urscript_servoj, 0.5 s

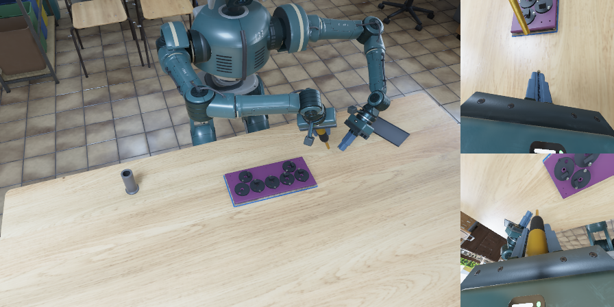R joints 93 -1 -87 71 -69 70 -86, 434 175 223, -17 47 -87, -45 -82 -36, 30. L joints 30 84 -54 105 121 -47 72, 397 320 56, 22 -63 -75, -92 13 -38, 2. Torso joints 347. Base. Camera 1074 -352 1031, -61 20 -77, 31 95 1
servoj([1.6305, -0.0215, -1.5163, 1.2378, -1.2047, 1.2294, -1.4942]) # right
rq_move(186) # right
servoj([0.5280, 1.4624, -0.9478, 1.8357, 2.1067, -0.8188, 1.2639]) # left
rq_move(251) # left
set_torso([0.347])
set_base([0.000, 0.000, 0.0000])

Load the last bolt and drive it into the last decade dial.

servoj([1.6348, -0.0216, -1.5123, 1.2368, -1.2015, 1.2329, -1.4934]) # right
rq_move(255) # right
servoj([0.6331, 1.4425, -1.1014, 1.8799, 2.2272, -0.7048, 1.7425]) # left
rq_move(255) # left
set_torso([0.345])
